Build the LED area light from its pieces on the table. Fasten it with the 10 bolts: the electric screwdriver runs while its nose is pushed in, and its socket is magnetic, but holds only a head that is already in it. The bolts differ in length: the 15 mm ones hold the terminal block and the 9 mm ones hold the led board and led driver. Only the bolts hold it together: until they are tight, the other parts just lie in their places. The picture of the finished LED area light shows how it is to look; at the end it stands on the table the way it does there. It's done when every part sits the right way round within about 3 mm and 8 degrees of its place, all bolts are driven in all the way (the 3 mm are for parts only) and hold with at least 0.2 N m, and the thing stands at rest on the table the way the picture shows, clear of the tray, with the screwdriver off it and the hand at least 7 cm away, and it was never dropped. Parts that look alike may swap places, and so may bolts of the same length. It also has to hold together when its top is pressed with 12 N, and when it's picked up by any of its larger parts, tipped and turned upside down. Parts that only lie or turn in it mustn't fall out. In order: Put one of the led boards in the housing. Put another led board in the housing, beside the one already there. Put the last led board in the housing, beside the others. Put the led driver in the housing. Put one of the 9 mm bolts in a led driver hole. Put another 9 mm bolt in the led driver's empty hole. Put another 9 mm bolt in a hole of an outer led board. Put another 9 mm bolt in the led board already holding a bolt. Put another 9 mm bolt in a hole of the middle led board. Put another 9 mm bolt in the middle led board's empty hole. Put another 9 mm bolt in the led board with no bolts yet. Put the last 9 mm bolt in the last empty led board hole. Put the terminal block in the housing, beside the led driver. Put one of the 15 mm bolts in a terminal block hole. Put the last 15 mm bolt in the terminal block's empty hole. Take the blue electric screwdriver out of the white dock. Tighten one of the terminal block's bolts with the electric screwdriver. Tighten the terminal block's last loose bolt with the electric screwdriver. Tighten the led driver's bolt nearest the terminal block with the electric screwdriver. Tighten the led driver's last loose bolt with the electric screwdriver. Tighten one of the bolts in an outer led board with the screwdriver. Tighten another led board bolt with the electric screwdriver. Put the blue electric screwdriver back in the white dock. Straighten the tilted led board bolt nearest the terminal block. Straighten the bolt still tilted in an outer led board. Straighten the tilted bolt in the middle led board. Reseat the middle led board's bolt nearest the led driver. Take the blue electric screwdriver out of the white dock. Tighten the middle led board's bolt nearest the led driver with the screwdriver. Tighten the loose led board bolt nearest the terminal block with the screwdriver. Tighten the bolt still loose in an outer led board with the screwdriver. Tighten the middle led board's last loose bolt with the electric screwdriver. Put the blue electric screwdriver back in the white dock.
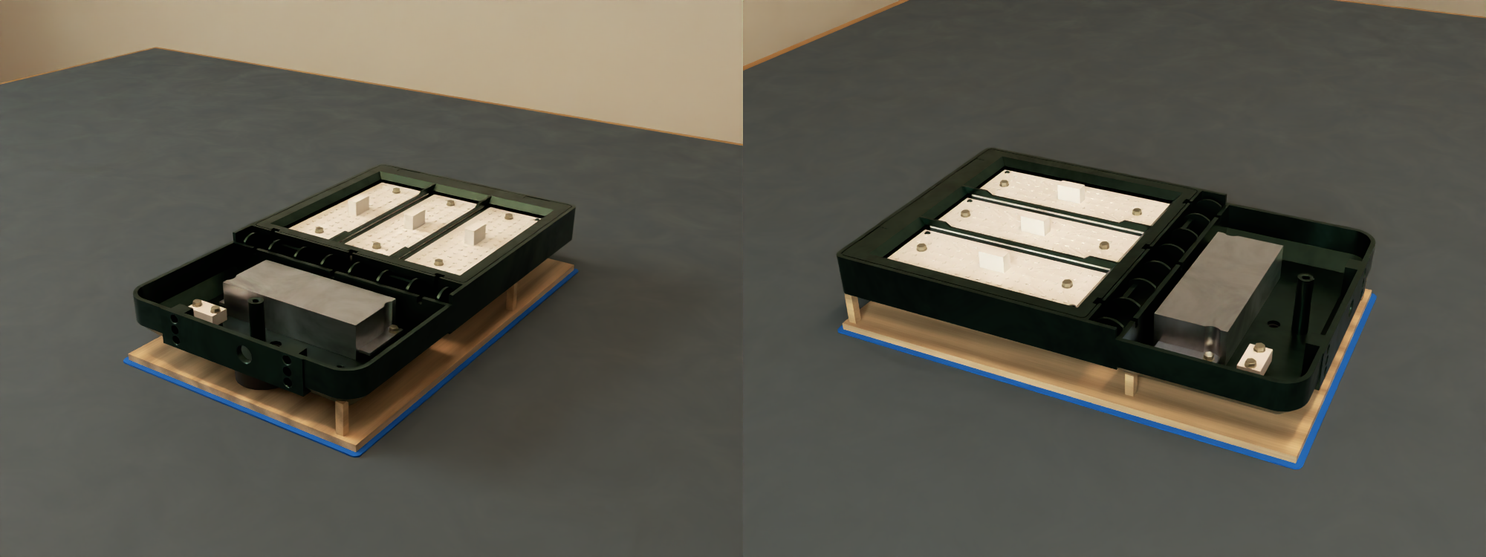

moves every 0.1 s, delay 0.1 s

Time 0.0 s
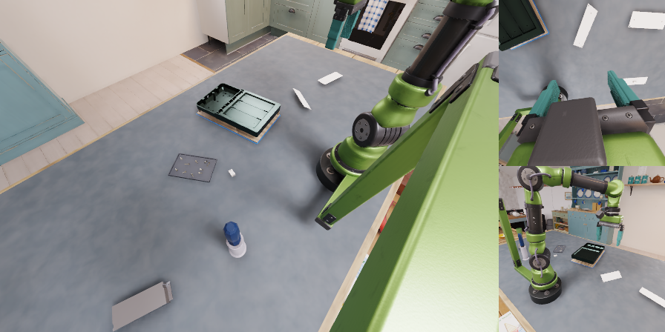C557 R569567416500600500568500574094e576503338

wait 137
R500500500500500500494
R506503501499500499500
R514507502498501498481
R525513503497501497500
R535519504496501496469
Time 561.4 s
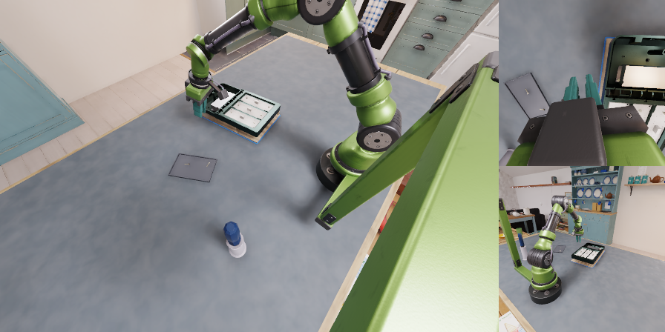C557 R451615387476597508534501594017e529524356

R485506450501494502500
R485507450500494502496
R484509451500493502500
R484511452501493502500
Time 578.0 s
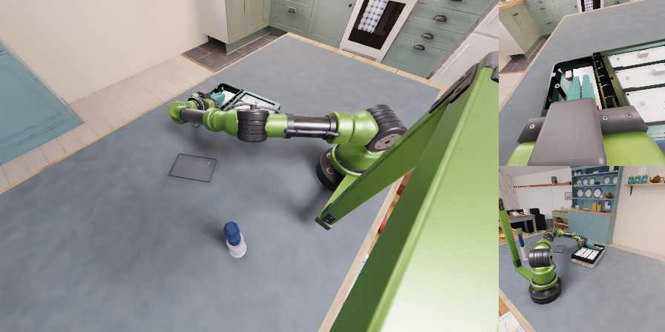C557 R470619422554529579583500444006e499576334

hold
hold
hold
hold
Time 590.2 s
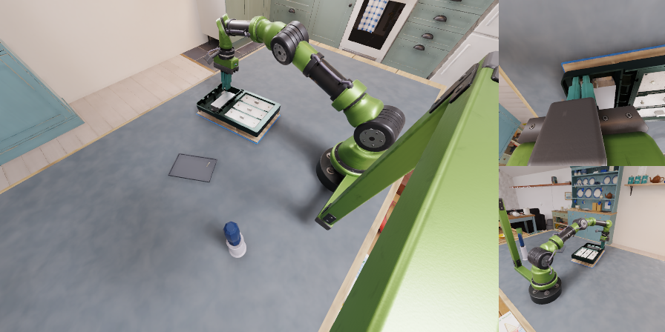C557 R473623442491599493583504444006e524554384

R501500500
hold
R499500501
hold
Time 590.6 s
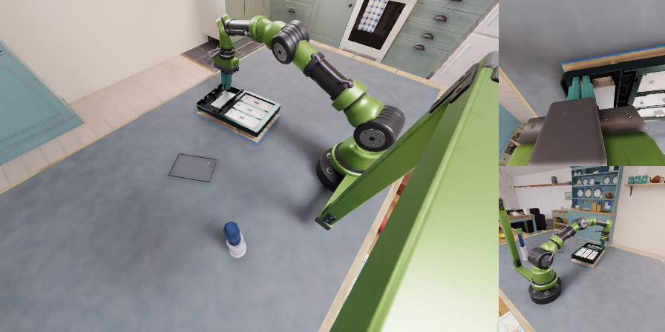C557 R473623442491599493583504444006e524554384

R500501500
R501502500
hold
R500502500
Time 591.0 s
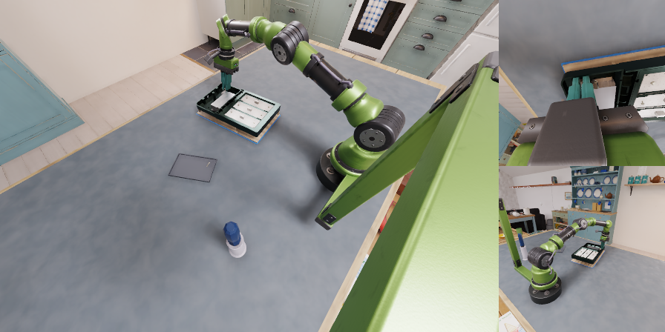C557 R473623442491599493583504444006e524554384

hold
R500501499
R500502499
R499503499
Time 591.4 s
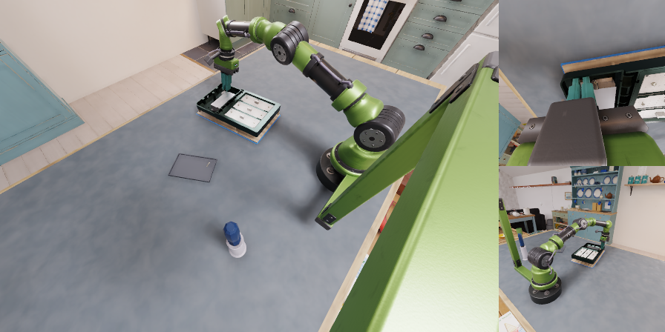C557 R473624442491599493583504444006e524554384

R499504500
hold
hold
hold
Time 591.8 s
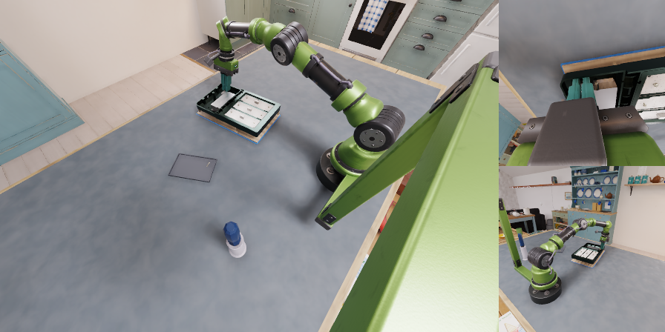C557 R472625442490599493583504444006e524555384

hold
hold
hold
hold
hold
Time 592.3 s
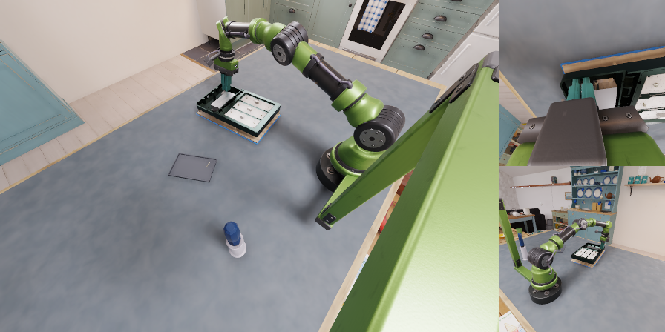C557 R472625442490599493583504444006e524555384

R502501501
R501501501
R499501501
hold
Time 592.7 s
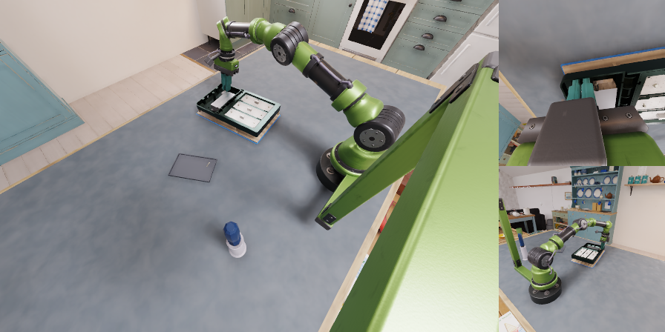C557 R473625442491599493583504444006e524555384

R500500499
hold
R500500500
hold
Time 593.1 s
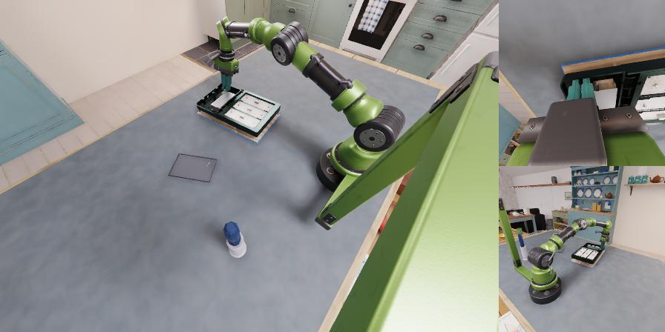C557 R473625442491599493583504444006e524555384

R499500498
R500500498
R501500498
R501501499
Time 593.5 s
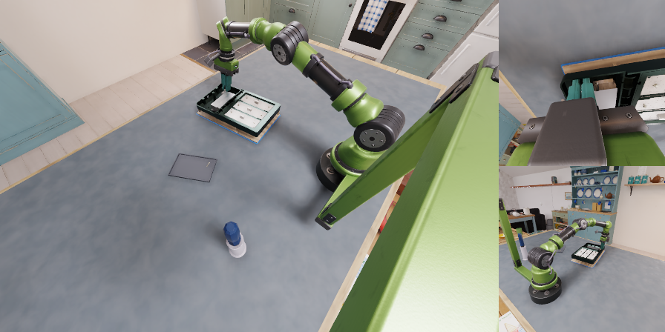C557 R473625442491599494582504444006e524554384

R500501499
hold
R500500499500500500514
R500500500500500500504
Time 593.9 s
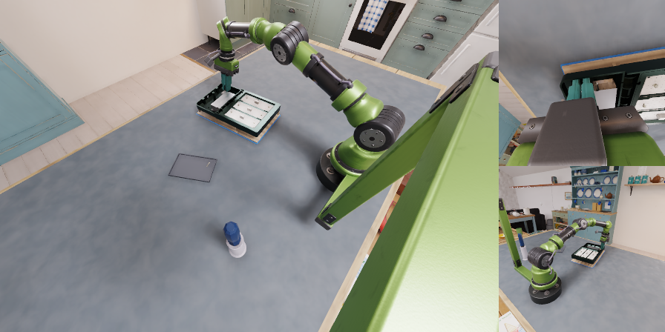C557 R473625442491599494583504444006e524554384

hold
hold
hold
R500500500
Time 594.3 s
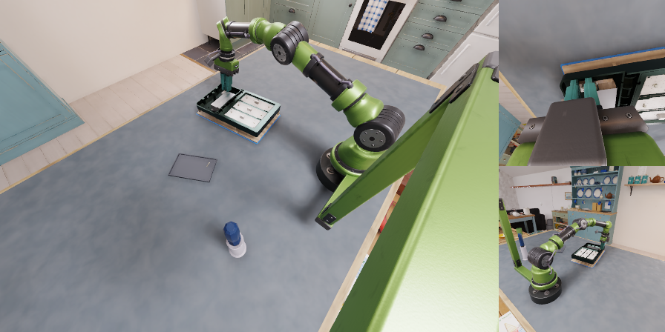C557 R473625442491599493583504444010e524554384

hold
hold
hold
hold
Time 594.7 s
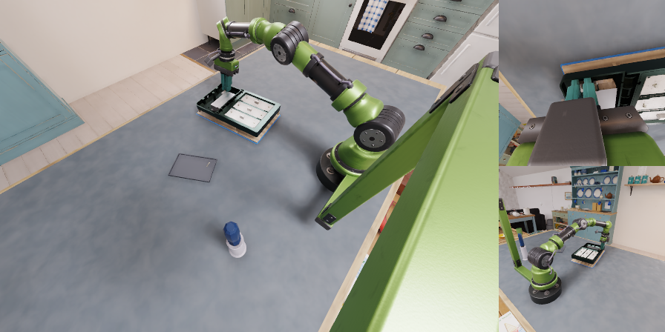C557 R473625442491599493583504444010e524554384

hold
hold
hold
hold
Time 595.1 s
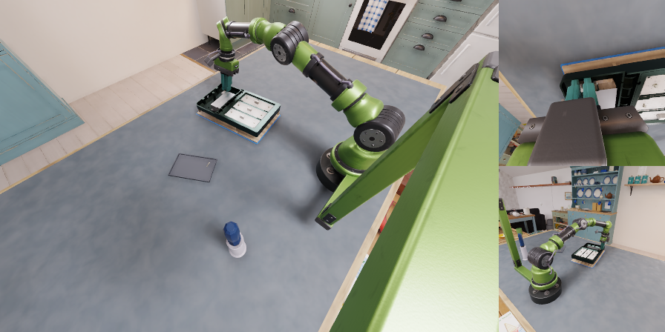C557 R473625442491599493583504444010e524554384

hold
hold
hold
hold
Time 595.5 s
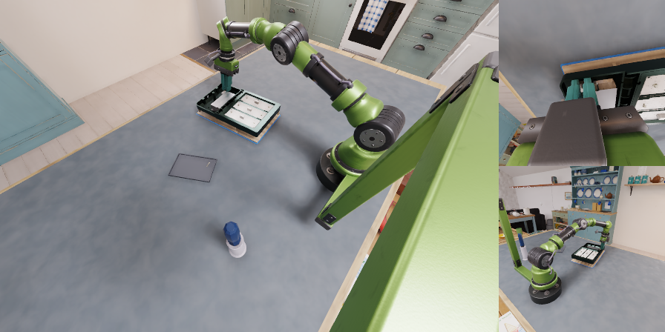C557 R473625442491599494583504444010e524554384

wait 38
R500495500
R500489500
R500486500
R500486500
R500483500500499500500
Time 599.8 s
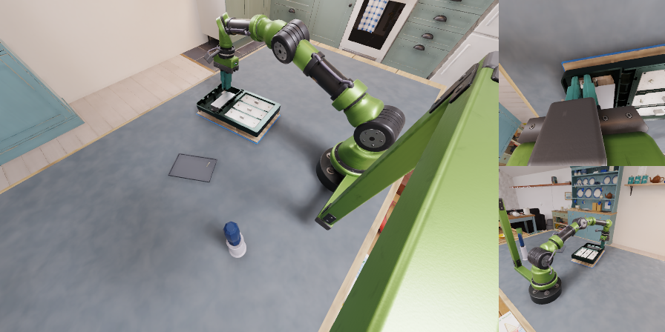C557 R473621442490599494582504444010e524553384

R500479499500498500504
R498482491500491501500
R496490480500481502500
R495496473501474502500
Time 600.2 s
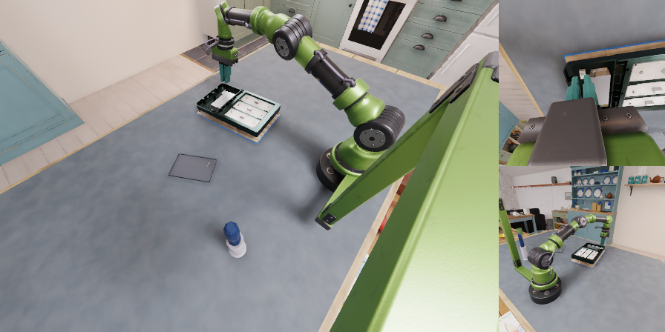C557 R472613441490599493586505449015e525550383

R495498471501470503500
R494499469501469503500
R493500466501468504500
R493500465501469504500
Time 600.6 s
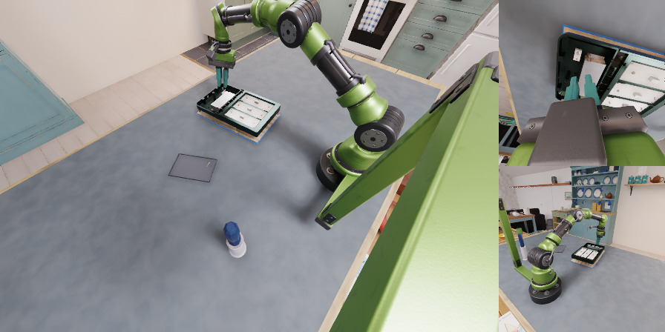C557 R470612428489599490599509488014e526540376

R493500467501469504504
R493500467501469504500
R493500466501469504500
R493500464501469505500
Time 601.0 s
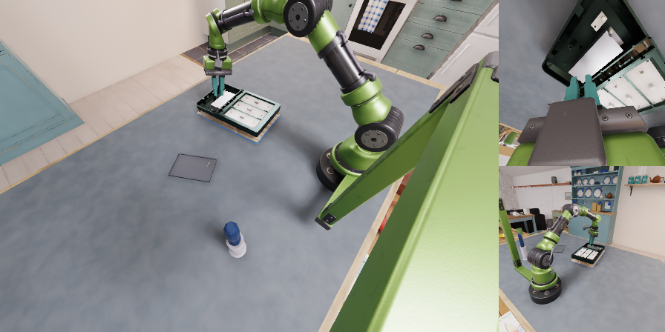C557 R467612414488598487593515535014e528533371

R493501464502469505500
R494502464502469505500
R496503464501469505500
R497503465501470506500
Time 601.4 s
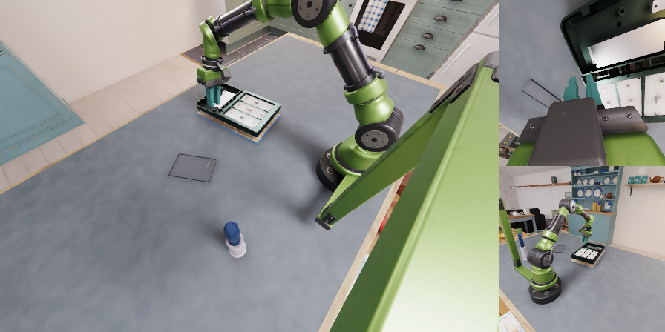C557 R463613398488598484566520573018e530528366

R497502464502470506503
R496503464502469506500
R495503465502469506500
R496503464502470507494
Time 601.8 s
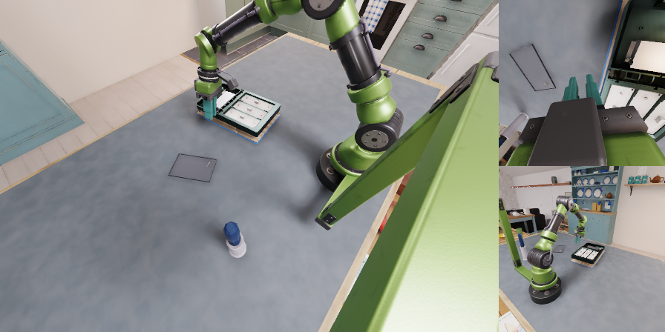C557 R462614383487597481524521595021e532524363

R496503463502470507500
R496504463502469507500
R497506463502469507505
R498507463502470507500
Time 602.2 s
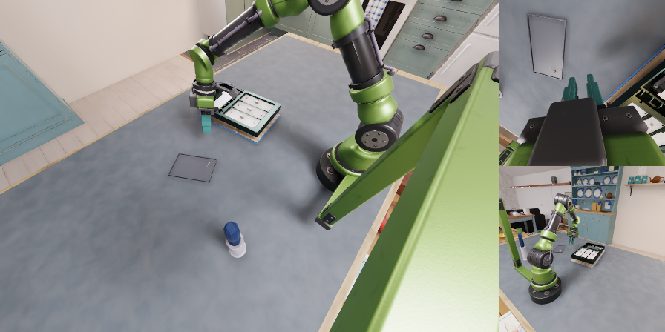C557 R460616367486597479478518596016e533522361

R499507463502470508500
R499507464502470508500
R499506466502470508500
R499510469502473508500
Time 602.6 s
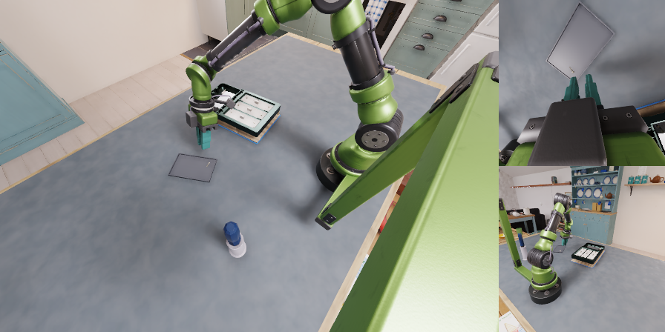C557 R459619352486596476436510576016e533522360

R499516474502477507500
R499518482501485504500
R499516492500493502500
R499510498
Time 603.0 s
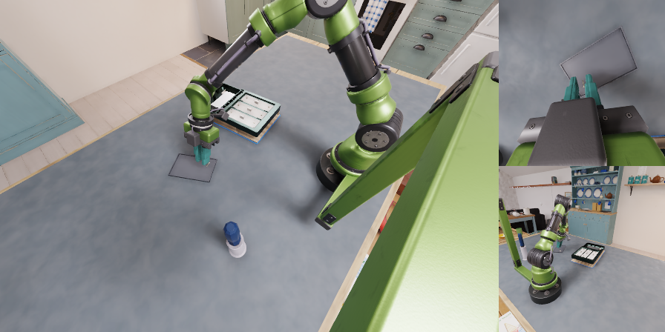C557 R458625340485595473414501551016e530525360

R500504500
R500501500
hold
hold
hold
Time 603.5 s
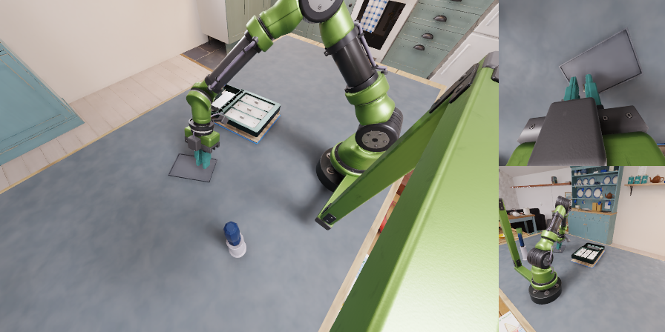C557 R458627340485595473413500549016e529526361

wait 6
R501501503
R504504509
R505507510500499500500
R503507506
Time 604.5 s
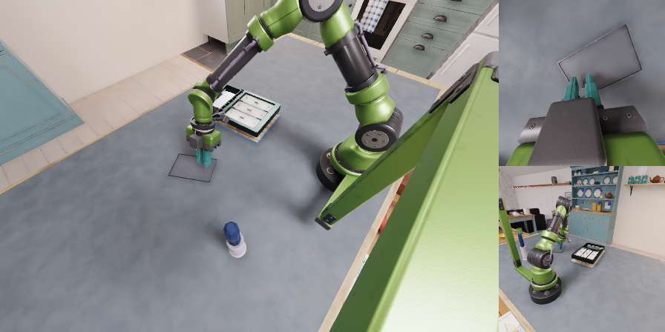C557 R459629342485595473413500549016e529526363

R501507503
R501508501
R501507500
hold
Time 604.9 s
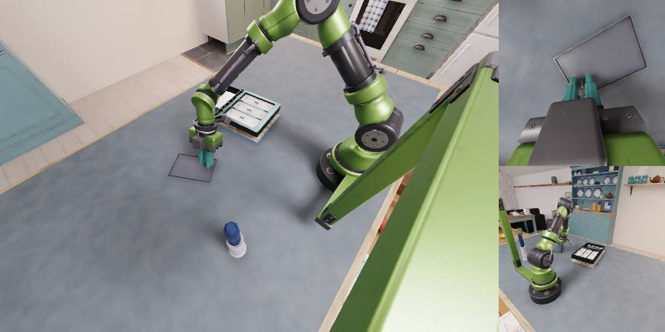C557 R460632343485595473413500549016e528527363

hold
R500500500500500500494
hold
R500500500500500500494
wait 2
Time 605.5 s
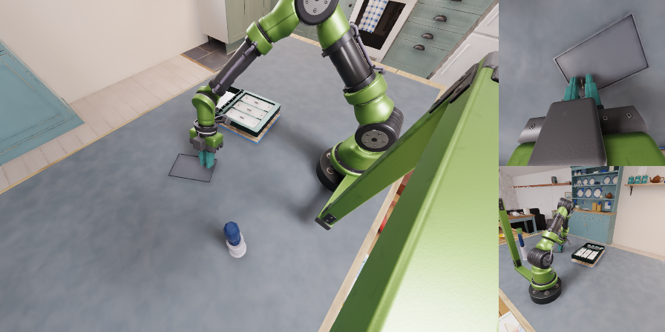C557 R460632343485595473413500549014e528528364

R500500500500500500497
hold
R500500500500500500497
hold
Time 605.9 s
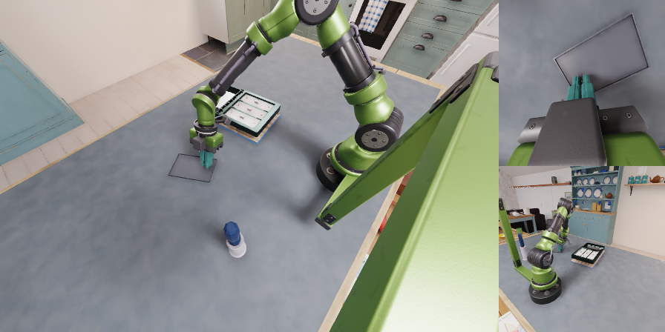C557 R460632343485595473413500549006e528528364

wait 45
R500499500
R500492500
R500482501
R500474508500501500500
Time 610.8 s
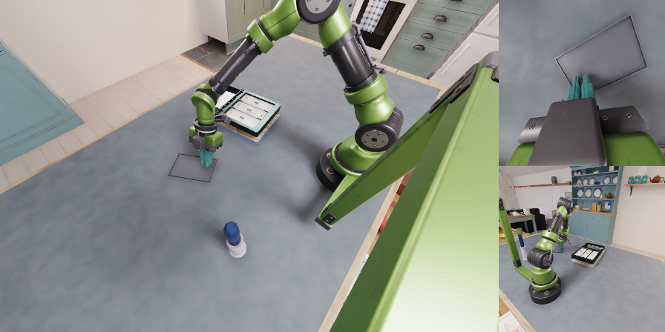C557 R460630343485595473413500549006e529527363

R501471517500502500500
R502476530500504500500
R503485541500505500500
R504489547500506500500
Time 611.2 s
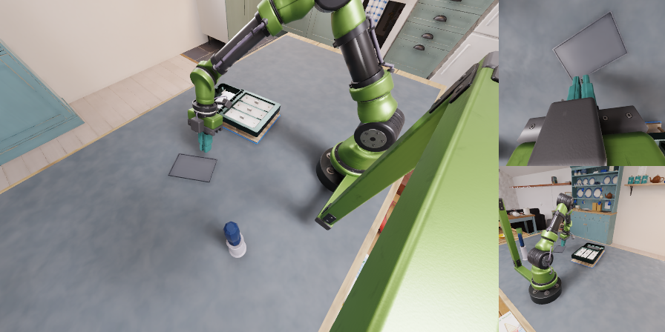C557 R461619353484595474415500552006e535523364

R504489548500506500500
R506491549501506500500
R507494550501507500500
R506495549500507500500
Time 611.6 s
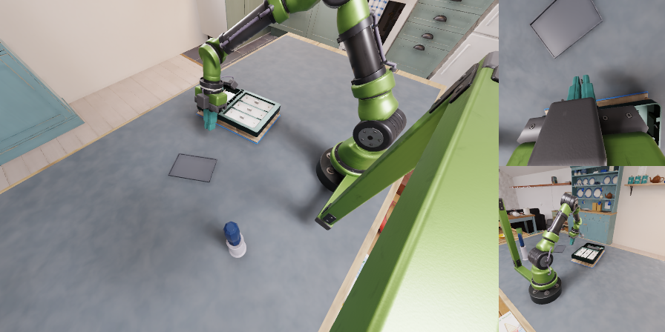C557 R463615374481595476420500560006e539523370

R504495548500506500500
R505495549500506500500
R506495550500507500500
R506497550500507500500
